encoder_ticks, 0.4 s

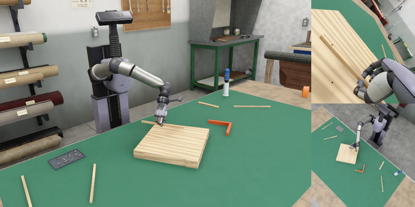R joints 115 3 40 66 -80 -75 115, 613 -78 80, 0 0 -100, 48 -88 0, 0, tips 15 32 90, 16 48 91, 5 38 53, -8 36 47. Torso joints 663. Base. Camera 1503 -793 654, -74 56 -37, 62 78 -4
3351,2078,2500,2797,1139,1197,3356,0,15,32,90,16,48,91,5,38,53,-8,36,47,663,0,0,2048

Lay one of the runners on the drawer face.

3354,2082,2499,2803,1138,1199,3358,0,16,35,89,16,44,89,5,38,53,-8,36,47,663,16,90,2047
